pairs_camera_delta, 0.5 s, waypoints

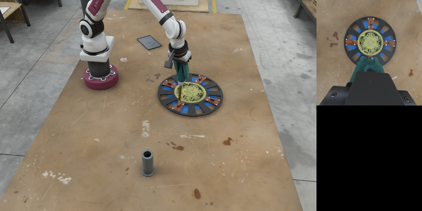R 101 -130 1063, 18 51 84, 82 40 -42, 28. Camera 1563, 0 -72 -69

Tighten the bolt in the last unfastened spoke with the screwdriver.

position x=-1 y=+4 z=+1 rotation rx=+0.0 ry=+0.0 rz=+0.1 grip=-27
